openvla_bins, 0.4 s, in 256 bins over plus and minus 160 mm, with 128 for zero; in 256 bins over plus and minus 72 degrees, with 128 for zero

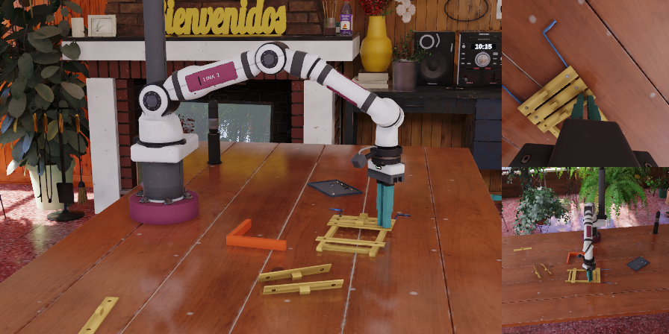R 300 122 1594, 2 97 24, 48 20 -85, 7. Camera 514, -1 -97 -23

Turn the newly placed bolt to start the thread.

128 128 128 127 126 127 12
